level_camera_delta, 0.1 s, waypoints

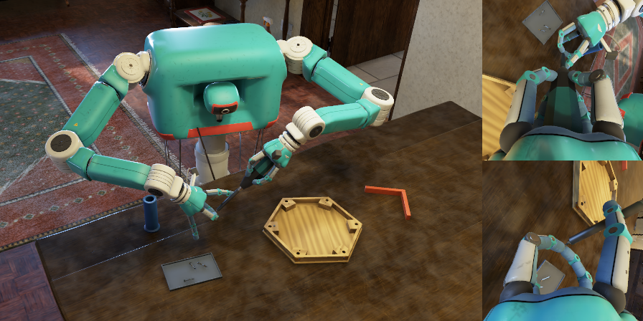R -35 1002 1129, 68 71 20, 43 -16 -89, 0, tips 0 -5 110, 75 0 122, 0 5 110, -85 0 117. L 68 888 1166, -67 72 -21, -65 -69 -31, 26, tips 0 20 121, 19 0 122, 0 -20 122, -20 0 122. Base. Camera 1104, 2 58 81, 100 -4 0

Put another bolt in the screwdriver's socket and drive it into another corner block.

R500500501501500500500t500505496i500500500m500492494r500500500 L498500501454547487486t500473483i460498467m500542463r541498466 B500500500
